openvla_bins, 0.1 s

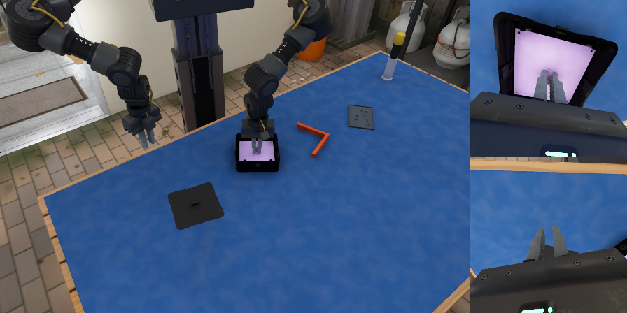R -282 -47 1117, 2 71 70, 66 -54 53, 16. L 77 -24 1221, 2 72 69, -100 1 2, 7. Base. Camera 873, -2 -72 -70

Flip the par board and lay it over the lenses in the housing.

128 128 128 128 128 128 37 128 128 128 128 128 128 48 128 128 128
